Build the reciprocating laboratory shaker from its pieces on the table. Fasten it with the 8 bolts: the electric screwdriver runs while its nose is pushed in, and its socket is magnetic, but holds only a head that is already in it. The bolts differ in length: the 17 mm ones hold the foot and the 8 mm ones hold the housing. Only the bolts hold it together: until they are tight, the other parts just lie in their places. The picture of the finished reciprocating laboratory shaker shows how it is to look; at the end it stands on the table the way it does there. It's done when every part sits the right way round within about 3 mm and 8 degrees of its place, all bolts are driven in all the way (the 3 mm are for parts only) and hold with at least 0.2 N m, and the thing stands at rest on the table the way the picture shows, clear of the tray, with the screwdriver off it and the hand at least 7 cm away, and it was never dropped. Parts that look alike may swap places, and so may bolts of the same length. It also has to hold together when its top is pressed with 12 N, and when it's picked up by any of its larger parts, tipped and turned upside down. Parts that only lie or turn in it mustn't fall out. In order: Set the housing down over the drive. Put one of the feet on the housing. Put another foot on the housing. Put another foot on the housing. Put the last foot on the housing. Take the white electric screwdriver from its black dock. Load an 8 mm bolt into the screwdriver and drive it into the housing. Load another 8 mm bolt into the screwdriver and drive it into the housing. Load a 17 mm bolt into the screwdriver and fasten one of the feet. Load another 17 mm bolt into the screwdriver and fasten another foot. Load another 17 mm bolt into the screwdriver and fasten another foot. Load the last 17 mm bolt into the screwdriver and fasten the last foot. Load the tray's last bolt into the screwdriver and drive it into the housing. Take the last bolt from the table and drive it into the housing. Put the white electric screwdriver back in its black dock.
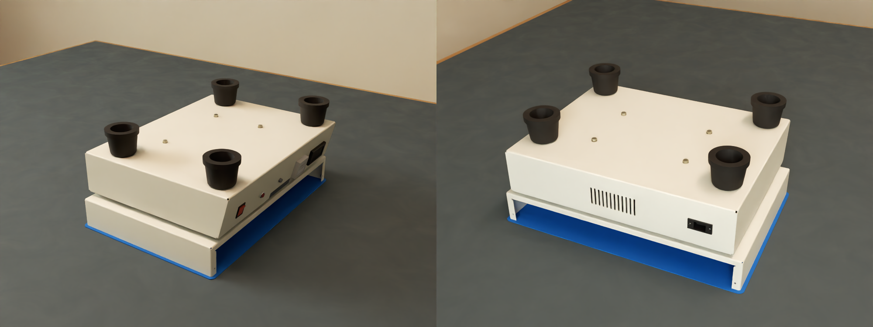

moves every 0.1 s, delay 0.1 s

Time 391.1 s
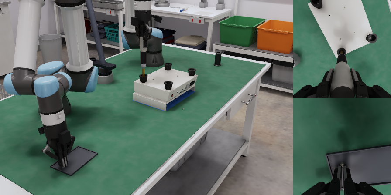C525 R430672482510599491562500578002 L498603620501600498547498412034

hold
hold
hold
hold
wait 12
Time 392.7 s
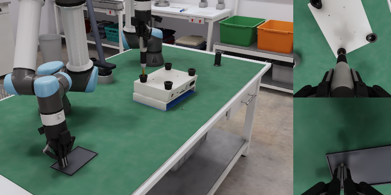C525 R430672482510599491562500578002 L498603620501600499547498411034

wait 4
R500501500 L500506501
R499498500 L499504501
R500493501500499499500 L500500500
R501486502500498499500 L501493500
R507482505499494499500 L502485500
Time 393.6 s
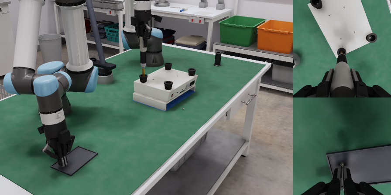C525 R430671482511599491562500579002 L498603620502600498546498411034

R514481509498489498500 L502476499
R522483515497482497500 L506472495500503500500
R530485521495475496500 L513473490500506500500
R536487524493471495500 L521476484501509500500
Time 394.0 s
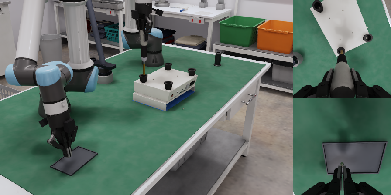C525 R436663486515598490547501588002 L500594619501600498545498411034

R539489527492469494500 L529481480501513500500
R539490527491469494500 L535485476500516500500
R538489528489469494500 L538484474500517500500
R537488529489469495500 L538484473500517500500
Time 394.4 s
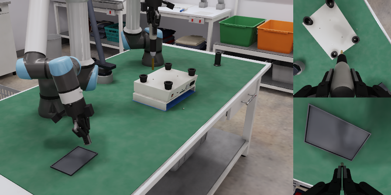C525 R452658498528595488504512599002 L512586610501600499527498404034

R538488528488469495500 L537484472500517500500
R539488527486470495500 L537485472500517500500
R539487527485471495500 L537485473500517500500
R539486527484471495500 L533487475500516499500
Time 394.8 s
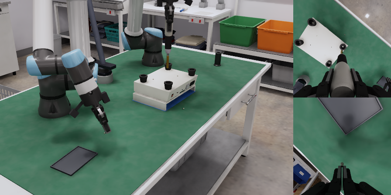C525 R469652510540590485462531587002 L528579598500600499501499400034

R539487526484471495500 L526491480500514499500
R539488528482472495500 L517495486500511500500
R537489530481473495500 L508499491500507500500
R533489533480473496500 L500502495500504500500
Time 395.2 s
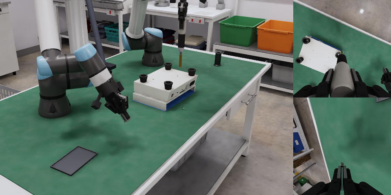C525 R486647522553583483433553553002 L540575590500600499480499402034

R529488537479474496500 L496503499
R526487539478475496500 L496501501
R524488541478475496500
R523488541477476497500 L500500500
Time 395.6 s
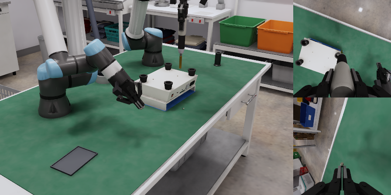C525 R498641538564574481425566504002 L539576589500600499476499403034

R524487542476477497500
R523487542475478497500
R521488541475479497500
R521488541474480497500
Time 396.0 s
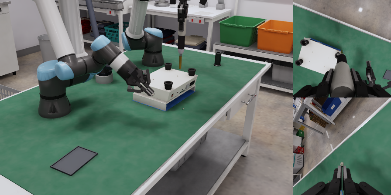C525 R508636556574564479434561455002 L539576589500600499476499403034

R522488541473481497500
R523488541473482497500
R523488541472483497500
R523490539473484497500
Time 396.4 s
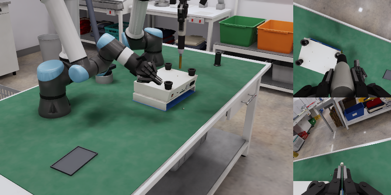C525 R518631574582553478455536419002 L539576589500600499476499403034

R523492533476487498500
R522496524482491498500
R519500514489495499500
R515502506494497499500
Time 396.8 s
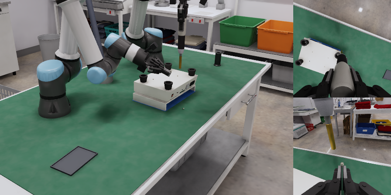C525 R527627589588542477473505404002 L539576589500600499476499403034

R510503502
R505503500
R502501499
hold
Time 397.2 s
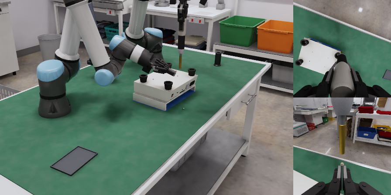C525 R532628590589540478476500403002 L539576589500600499476499403034

hold
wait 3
R500500500499500500500
hold
hold
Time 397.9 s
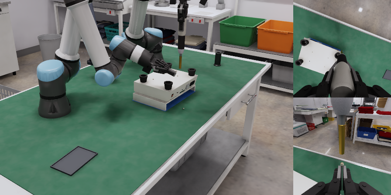C525 R532628590589540477476499403002 L539576589500600499476499403034

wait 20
L498500500
L495501501
L493502502
L491503502
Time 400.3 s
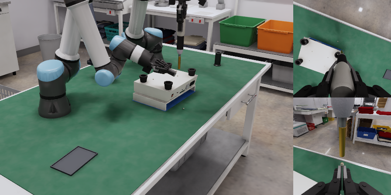C525 R532628590589540477476499403002 L538577589500600499476499403034

L492504502
L496503501
R500499500 L499502500
L500501500
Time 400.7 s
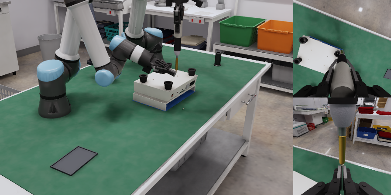C525 R532628590589540477476499403002 L535579589500600499476499403034

L500500500
hold
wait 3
L500500500500501500500
L501500499500505500500
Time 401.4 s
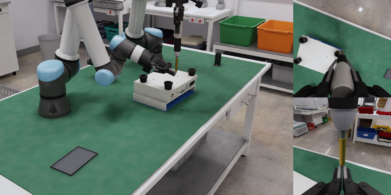C525 R532628590589540477476499403002 L535579589500600499476499403034

L501501499500508500500
L501501500500509500500
L500501502499509499500
L500501502500510499500
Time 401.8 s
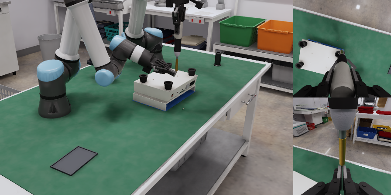C525 R532628590589541477476499403002 L536579589499600499465499406034

L499500501500510499500
L498500500500509500500
L498500499501509500500
L499501498501510500500
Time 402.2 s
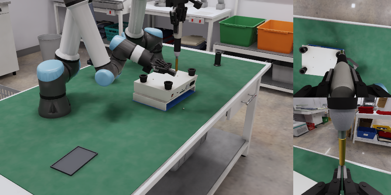C525 R532628590589541477476499403002 L535579590500600498451499413034

L500501498500510500500
L501500498500510501500
L503500498499509501500
L503500500499509500500
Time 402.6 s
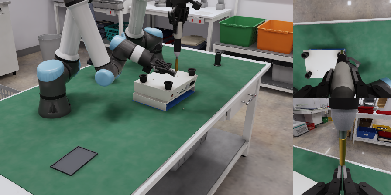C525 R532628590588541477475499403002 L535579589499600500439500421034

L502499502499510499500
R499499501 L501499503499510499500
L499499503499509499500
L497500502500509499500
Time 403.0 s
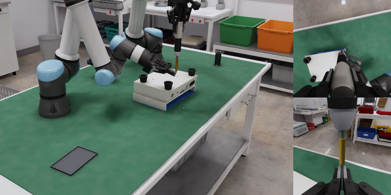C525 R532628590589540477476499403002 L536579590499600499428498431034

L497499500501507499500
L499499498501500500500
L501500498500489500500
L501500499500473500500
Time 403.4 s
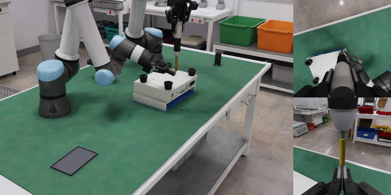C525 R532628590589540477476499403002 L535579590500600499425499434034

L501499499499460500500
L500499500499455500500
L500500500499454500500
L500500500499455500500
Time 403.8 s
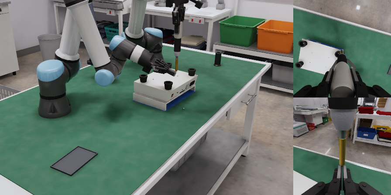C525 R532628590589540477476499403002 L535579589500600499476499403034

L500500499500456500500
L500501500500473500500
L500501500500495500500
L500501500500505500500
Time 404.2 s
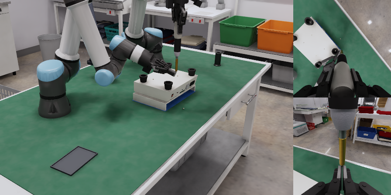C525 R532628590589540477476499403002 L535579589500600499524499403034

L500502500500504500500
hold
L500501500500501500500
hold
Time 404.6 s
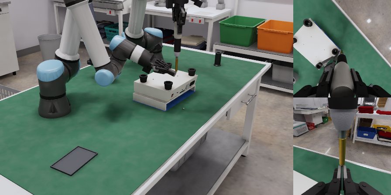C525 R532628590589541477476499403002 L535579589500600499520499402034

hold
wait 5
L500501500500503500500
L500502500500505500500
L500502500500506500500
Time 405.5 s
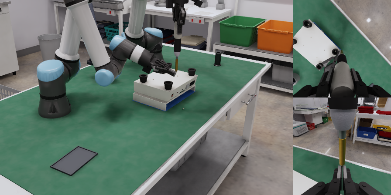C525 R532628590589541477476499403002 L535579589500600499517499401034

L500501500500506500500
L500501500500502500500
L500502500500497500500
L500502500500494500500
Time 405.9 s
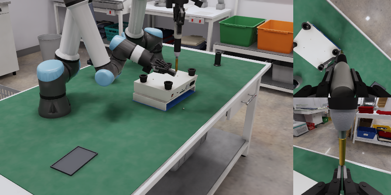C525 R532628590589541477476499403002 L535579589500600499512499401034

L500501500500494500500
L500501500500498500500
L500502500500503500500
L500502500500504500500
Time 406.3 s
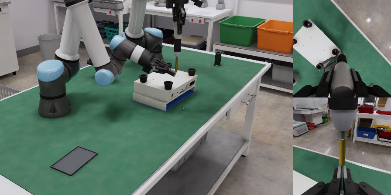C525 R532628590589541477476499403002 L535580589500600499517499401034

hold
hold
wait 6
L500500500
L500498500
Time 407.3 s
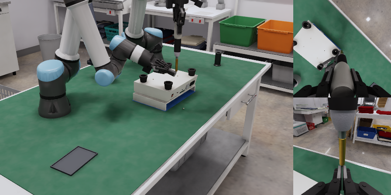C525 R532628590589541477476499403002 L535580589500600499514499401034

L503496500
L507494501
L509494501
R500501500 L508496501
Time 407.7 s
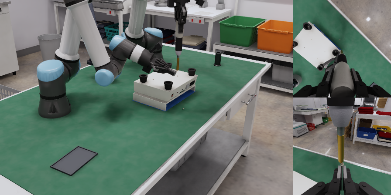C525 R532628590589540477476499403002 L537578590500600499514499401034

L506498501
hold
hold
hold
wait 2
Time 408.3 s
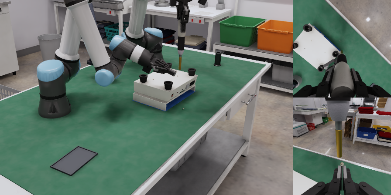C525 R532628590589540477476499403002 L539577590500600499514499401034

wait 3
L499499500
L496499500
L494499500
L492499499
L492500498
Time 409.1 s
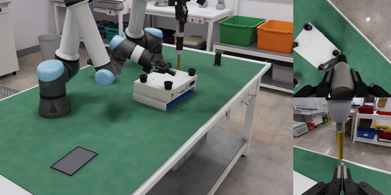C525 R532628590589540477476499403002 L537578590500600499514499401034

L494502498
L498503499
hold
L500500500
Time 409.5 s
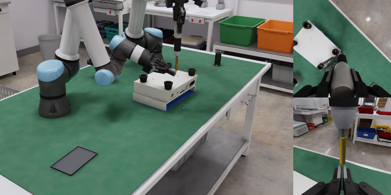C525 R532628590589540477476499403002 L535579589500600499514499401034

hold
hold
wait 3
L500500500500503500500
L501501500500507500500
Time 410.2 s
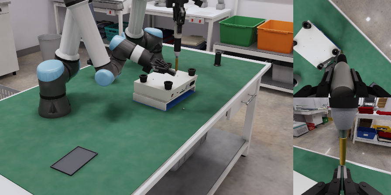C525 R532628590589540477476499403002 L535579589500600499514499401034

L501501501500507500500
L501501502500507500500
L500502502500507499500
L499502501501506499500
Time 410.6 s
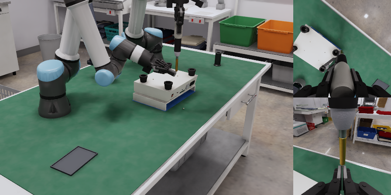C525 R532628590589541477476499403002 L536579590500600498502498400034

L498501501501506499500
L498501500501506500500
L498500499501506500500
L499501497501507500500
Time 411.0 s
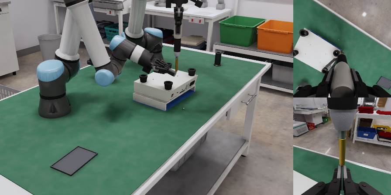C525 R532628590589541477476499403002 L535579590501600498493499400034

L501501498500507501500
L503501498500506501500
L503500499499506500500
L502501501499506500500
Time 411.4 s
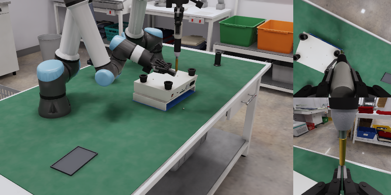C525 R532628590588541477475499403001 L536580589500600500483500401034

L502500503499507499500
L500500503500507499500
L498500502500506499500
R499499500500500500500 L497500501501506499500
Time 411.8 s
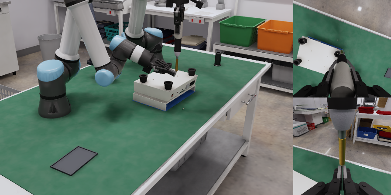C525 R532628590589540478476499403002 L536579590499600498473498404034

L497500499501506500500
L497501498501506500500
L499500497501507500500
L501500496500507501500
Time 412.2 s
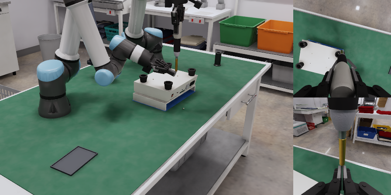C525 R532628590589541477476499403002 L535579589501600499464500407034

L504501497500506502500
L504500499499506501500
L503500502498506500500
L502499504499506499500
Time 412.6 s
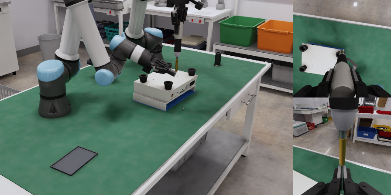C525 R532628590589541477476499403002 L536579589499600500455499411034

L500499503499502499500
L498500500500495499500
L498500498501481499500
L499500499500465499500
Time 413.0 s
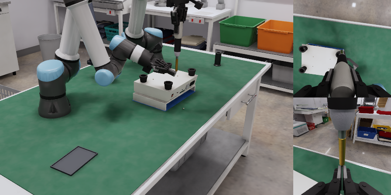C525 R532628590589541478476499403002 L536579589499600499458499409034

L500500500499456500500
L500500500499455500500
L500500500500455500500
L500501500500455500500
